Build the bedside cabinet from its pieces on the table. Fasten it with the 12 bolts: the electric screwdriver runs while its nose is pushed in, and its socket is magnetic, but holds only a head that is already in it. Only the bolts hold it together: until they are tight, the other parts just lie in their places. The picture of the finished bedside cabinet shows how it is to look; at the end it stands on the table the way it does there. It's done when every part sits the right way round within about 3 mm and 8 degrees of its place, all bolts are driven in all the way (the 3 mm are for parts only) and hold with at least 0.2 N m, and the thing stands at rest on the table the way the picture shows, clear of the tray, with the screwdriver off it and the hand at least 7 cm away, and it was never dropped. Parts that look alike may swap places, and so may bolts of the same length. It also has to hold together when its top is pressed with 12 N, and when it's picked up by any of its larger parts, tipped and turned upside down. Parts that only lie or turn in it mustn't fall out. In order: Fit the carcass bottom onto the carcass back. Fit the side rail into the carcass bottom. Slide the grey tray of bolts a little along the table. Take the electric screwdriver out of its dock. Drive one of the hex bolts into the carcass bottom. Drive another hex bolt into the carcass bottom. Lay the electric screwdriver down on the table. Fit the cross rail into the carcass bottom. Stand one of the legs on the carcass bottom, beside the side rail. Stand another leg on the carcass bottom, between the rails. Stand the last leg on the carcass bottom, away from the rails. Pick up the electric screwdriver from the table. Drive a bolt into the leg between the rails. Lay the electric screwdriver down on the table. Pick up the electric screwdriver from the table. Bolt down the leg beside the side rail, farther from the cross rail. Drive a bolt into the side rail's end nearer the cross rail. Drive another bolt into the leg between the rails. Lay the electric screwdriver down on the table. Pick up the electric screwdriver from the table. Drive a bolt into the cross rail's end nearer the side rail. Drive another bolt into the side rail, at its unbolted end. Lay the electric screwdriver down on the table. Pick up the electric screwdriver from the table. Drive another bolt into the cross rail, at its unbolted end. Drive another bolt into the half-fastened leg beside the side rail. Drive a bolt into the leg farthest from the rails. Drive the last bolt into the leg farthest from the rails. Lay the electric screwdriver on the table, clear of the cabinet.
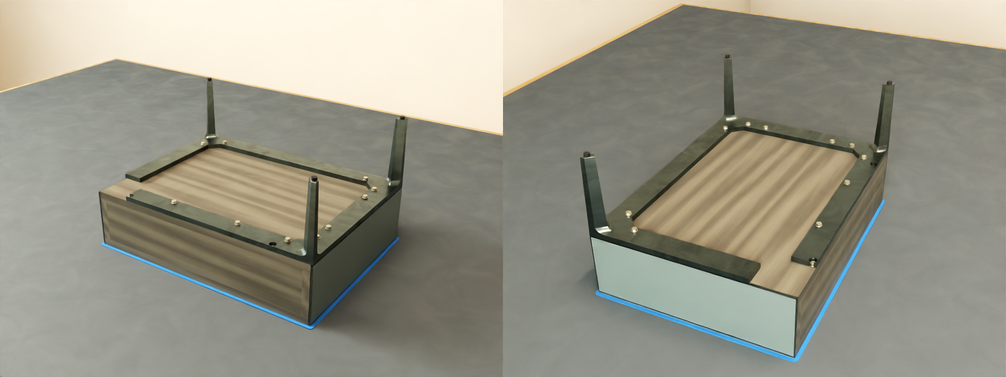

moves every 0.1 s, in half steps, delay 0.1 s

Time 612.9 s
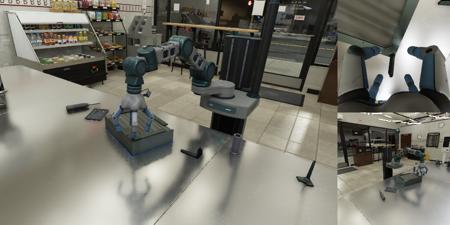C525 R470614457497600493528494404099t500441657i559500657m500559657r441500657e517537517

hold
hold
hold
hold
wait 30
R500500500502504499500t500501500i498500500m500498500r502500500
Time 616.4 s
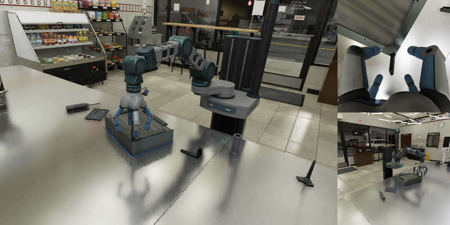C525 R470614457498600493532494405099t500441657i559500657m500559657r441500657e516537517

R498502501501516497500t500506500i491500500m500491500r509500500
R498502501502532495500t500511499i483500498m500483498r517500498
R499502503504546494500t500517498i475500496m500475496r525500496
R500506500505550493500t500514498i481500497m500481497r519500497
R499516498504544494500t500515497i482500496m500482496r518500496
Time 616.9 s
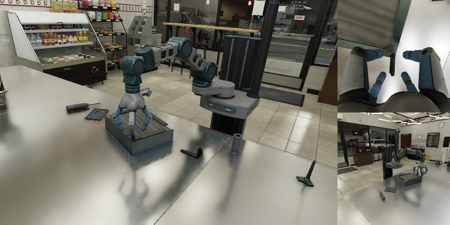C525 R469615457500600496501496400060t500457656i537500655m500537655r463500655e516539515

R499526498502530495500t500511499i489500498r511500498
R500534500t500512498i487500497m500488497r513500497
R500534500t500510498i489500497m500489497r511500497e492516502
R501526502500500500500t500509498i490500497m500490497r510500497
R501514502t500507499i492500498m500491498r508500498
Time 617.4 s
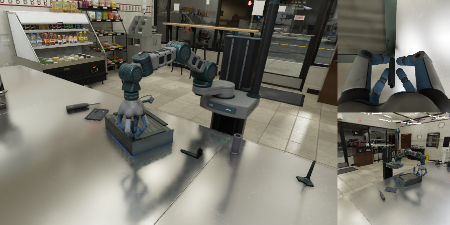C525 R469622457502600496487497401028t500474653i521500651m500521651r479500651e514542513

R502506499i495500500m500495500r505500500
Rt500490505i515500507m500516507r485500507
Rt500489505m500518508r482500508
Rm500515506
Rt500501501i501500502m500501502r499500502
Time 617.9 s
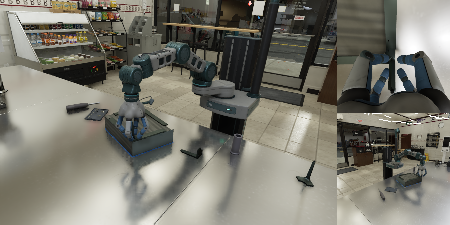C525 R469623457502600496487497401041t500469657i528500656m500529656r471500656e514543513

Rt500504500m500496500
Rt500505500m500495500r505500500
Rt500505500i496500500m500495500r505500500
Rt500504500i496500500m500496500r504500500
Rt500503499i495500498m500495498r505500498
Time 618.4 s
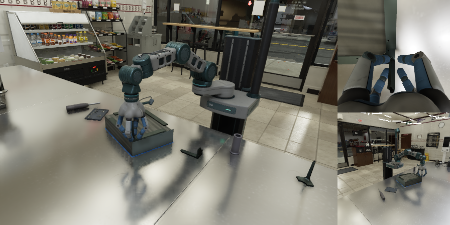C525 R469623457502600496487497401032t500474657i526500657m500526657r474500658e514543513

Rt500507497i488500495m500488495r512500495
Rt500511495i482500492m500483492r518500492
Rt500508497i487500495m500488495r513500495
Rt500506497i492500496m500492496r508500496
Rt500507496i492500496m500489494r511500494
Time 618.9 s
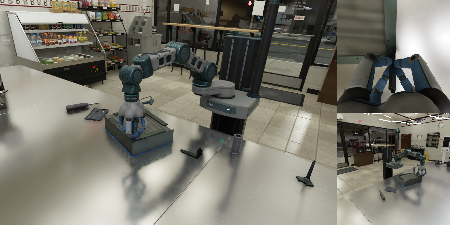C525 R469623457502600496487497401014t500482655i513500652m500515653r485500654e514543513

hold
Rt500507497
hold
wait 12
R500498500
R501494502
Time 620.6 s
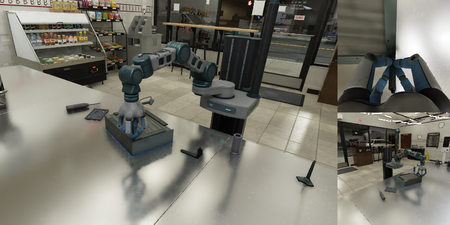C525 R469623457502600496487497401014t500482654i513500652m500515653r486500653e514543513

R501490502
R498488501
R498486501m499489495
R501484502500498500500m499489495
R507484505500494500500m499489495
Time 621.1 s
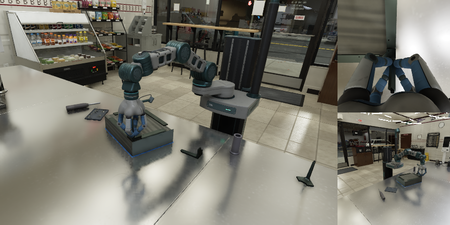C525 R469620457502600496488496401013t500482654i513500652m500515653r486500653e514542514

R516484510500486500500m499489494
R523484515501478502500m499489494
R533484522501468502500m499489494
R541488529501460502500m499489494
R547496532501456502500m499489494
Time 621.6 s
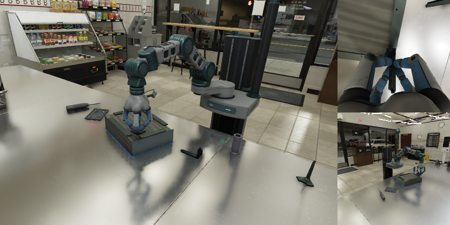C525 R475616461501600497508496400013t500482654i513500652m500514654r486500653e517535518

R550500533503454501500m499489494
R551500531503452501500m499489494
R549500531501450502500m499489494
R548500534500452500500m499489494
R547498537502452499500m499489494r510500495
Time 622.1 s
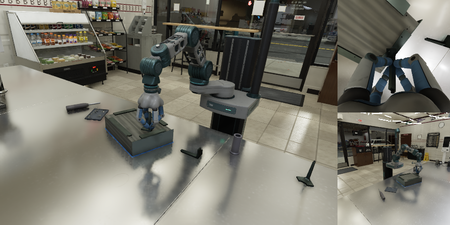C525 R490616471501600498554498416013t500482654i513500652m500514654r486500653e526524528

R549500536503452501500m499489494
R551500535501452502500m499489494
R551500535501452502500m499489494
R547498537503452501500m499489494
R546498539502452499500m499489494
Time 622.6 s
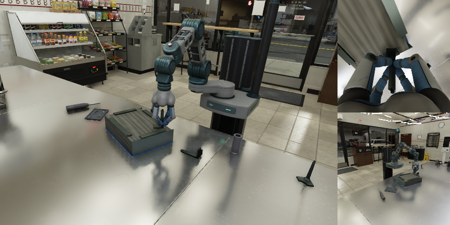C525 R503616481500600499585500448013t500482654i513500652m500514654r486500654e533517538

R545500540502454499500m499489494
R538504537502458499500m499489494
R534508528503464501500m499489494
R526512521502472499500m498489494
R519512515502482499500m498489494
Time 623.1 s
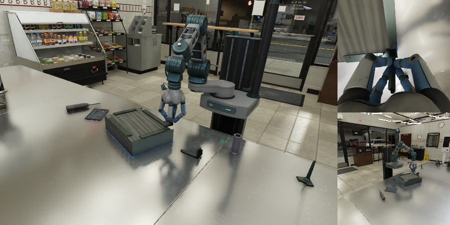C525 R513618489500600500598500482013t500482654i513500652m500514654r486500654e537513545

R509510509500490500500m498489494
R504508503m498489494
Rm498489494
R500502500i492499496m498489494
Ri492499496m498489494
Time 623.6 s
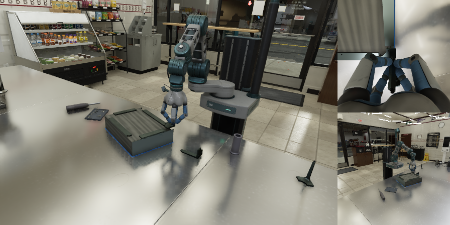C525 R515620490500600500599500486013t500482654i512500653m500514654r485500654e538513545

Ri492499496m498489494
Rm498489494
Ri492499495m498489493r510499494
Ri492499495m498489493r510499494
Ri492499496m498489494
Ri492499496m498489494r510499495
Ri492499496m498489494r510499495
